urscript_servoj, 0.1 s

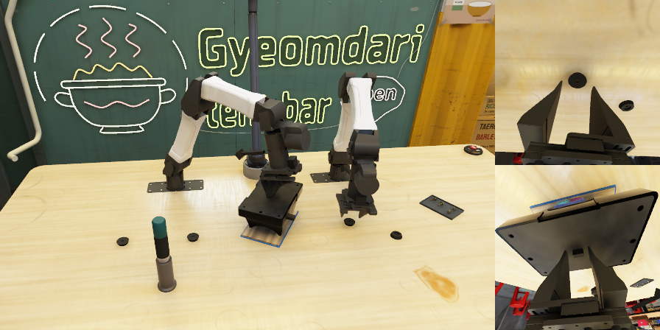R joints 50 25 74 69 88 -9, 309 0 119, 11 18 -98, -86 51 0, 36. L joints 10 10 113 52 90 -1, 334 249 35, 8 -2 -100, 19 98 -1, 52. Camera 1266 -185 761, -86 10 -49, 12 99 1
servoj([0.8808, 0.4279, 1.2947, 1.2072, 1.5379, -0.1530]) # right
rq_move(132) # right
servoj([0.1825, 0.1701, 1.9749, 0.9151, 1.5645, -0.0119]) # left
rq_move(78) # left

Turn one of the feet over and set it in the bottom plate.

servoj([0.1825, 0.2282, 1.9596, 0.9151, 1.5645, -0.0119]) # left
